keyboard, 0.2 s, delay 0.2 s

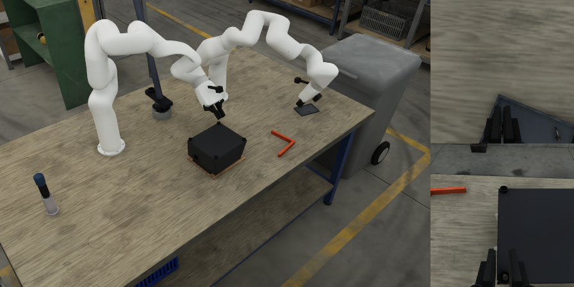R 30 1004 1384, 52 64 -57, -73 -1 -69, 14. L 466 1120 1644, -34 89 29, 70 4 71, 2. Camera 1172, 1 65 76, 100 -1 0

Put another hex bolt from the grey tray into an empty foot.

R> d20 r21 w2 k2 q5 l4 z3 L> a30 r16 s28 k5 e14 j5 x2
